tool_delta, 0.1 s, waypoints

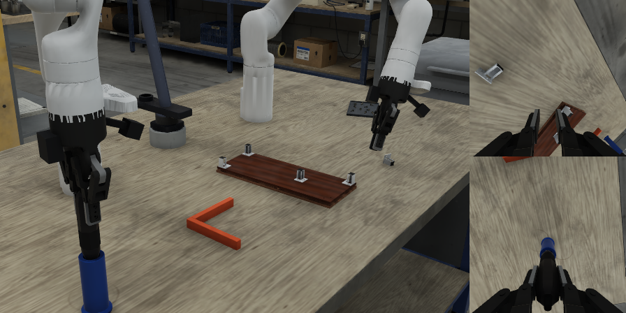R -213 384 743, 1 100 0, 62 0 -78, 28. L 346 483 1274, -28 89 -37, 3 -38 -93, 25. Camera 571, 0 38 92, 100 -1 0

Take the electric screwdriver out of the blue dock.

R500501500500500499472 L515483488518508538500
